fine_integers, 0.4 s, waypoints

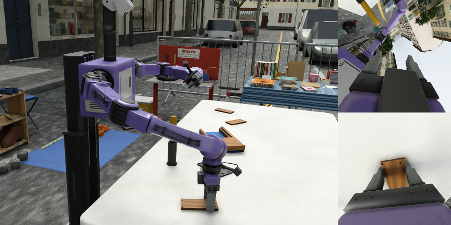R 596 -490 774, 0 -1 -100, 20 -98 1, 58. L 442 58 1093, 0 -100 0, 71 0 71, 70. Base. Camera 635 -1515 1392, -18 94 -28, 98 19 3
59583,-48994,77427,31189,3183,-20,5813,44215,5775,109340,14856,6121,-6154,7009,0,0,0

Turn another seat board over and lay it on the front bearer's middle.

59643,-48896,82105,31176,3144,-27,4812,44210,5779,109345,14859,6120,-6153,7009,0,-1,1
